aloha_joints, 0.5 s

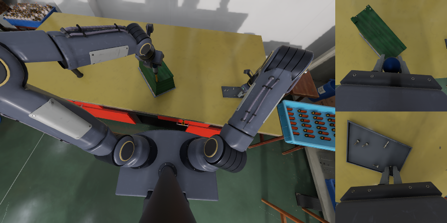R joints 15 51 -34 75 13 48 111, 481 -500 775, 0 0 -100, 44 -90 0, 10. L joints -10 15 19 108 -41 44 34, 478 87 1035, 47 -12 -87, -26 -97 0, 35. Torso joints 480. Base. Camera 30 2 1470, 39 2 -92, 5 -100 0
[-0.166, 0.268, 0.329, 1.888, -0.712, 0.765, 0.589, 0.32, 0.268, 0.885, -0.594, 1.310, 0.221, 0.831, 1.935, 0.09, 0.480, 0.000, 0.000, 0.000]

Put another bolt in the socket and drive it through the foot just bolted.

[-0.163, 0.275, 0.325, 1.895, -0.715, 0.753, 0.593, 0.00, 0.266, 0.885, -0.595, 1.309, 0.221, 0.834, 1.937, 0.02, 0.480, 0.000, 0.000, 0.000]
